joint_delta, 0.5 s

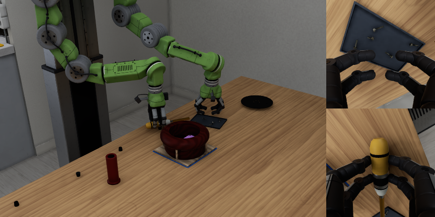R joints -44 -2 21 76 38 -115 -68, 362 73 39, 1 0 -100, -86 50 -1, 22, tips 18 -20 146, 18 18 145, -18 19 145, -18 -19 145. L joints 9 -5 55 31 29 -108 69, 477 287 44, -14 8 -99, -72 -69 5, 29, tips 19 29 131, 18 -16 131, -18 -16 131, -18 16 131. Torso joints 792. Base. Camera 1526 -1045 883, -64 64 -43, 72 69 -4

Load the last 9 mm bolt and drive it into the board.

R500499501502500500500485t500527488i501461478m501460475r501542474 L505552460449472533650491t500500499i500509500m500509500r500491500 B500500500
